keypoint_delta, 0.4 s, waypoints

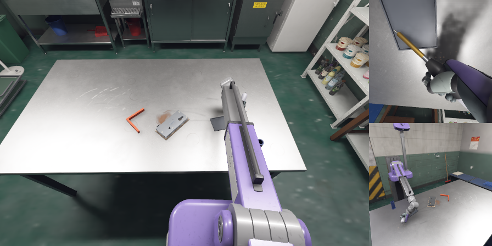R 399 850 680, 85 24 -47, -12 96 27, 0, tips 36 65 102, 19 31 74, 5 29 74, -8 26 69, -20 27 69. Base. Head 1 55. Camera 894, 0 82 57, 100 0 0

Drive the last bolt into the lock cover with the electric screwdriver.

R498500496500499501500499501t498505497i500499490m500500500r500502483l503500484 E500500
